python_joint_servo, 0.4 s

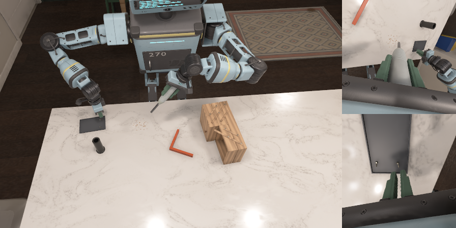R joints 52 88 -61 130 -113 67 116, 298 -403 52, 0 0 -100, -94 -34 0, 8. L joints 105 28 -70 118 -88 75 -91, 398 -20 302, 1 -55 -84, 0 -84 55, 32. Torso joints 440. Base. Camera 1159 -60 1166, -60 4 -80, 8 100 -1
right.servo_j([0.909, 1.535, -1.069, 2.264, -1.972, 1.174, 2.022])
right.gripper.move(0.008)
left.servo_j([1.830, 0.495, -1.223, 2.055, -1.541, 1.302, -1.595])
left.gripper.move(0.032)
torso.move(0.440)
base.move(0.000, 0.000, 0.000)

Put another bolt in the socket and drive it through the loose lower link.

right.servo_j([0.876, 1.500, -1.092, 2.227, -2.026, 1.144, 2.051])
right.gripper.move(0.009)
left.servo_j([1.830, 0.496, -1.222, 2.056, -1.539, 1.301, -1.595])
left.gripper.move(0.001)
